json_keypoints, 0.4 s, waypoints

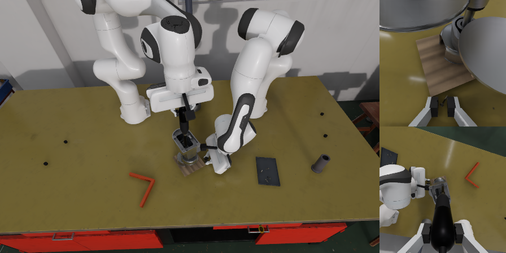R 473 -37 414, 1 0 -100, 26 -97 1, 33. L 414 56 17, 11 -70 -71, -99 -15 0, 13. Camera 969 -6 884, -67 -2 -74, 2 100 -4
{"right": {"points": [472.3, -36.6, 533.8, 466.6, -11.7, 413.7, 480.0, -62.5, 414.0]}, "left": {"points": [401.3, 139.1, 102.2, 397.9, 53.1, 17.0, 430.1, 58.1, 16.9]}}

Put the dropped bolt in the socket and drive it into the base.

{"right": {"points": [473.2, -36.7, 534.8, 467.6, -16.5, 414.7, 478.9, -57.7, 414.9]}, "left": {"points": [401.7, 139.6, 102.3, 399.8, 53.9, 17.1, 429.1, 58.4, 17.0]}}
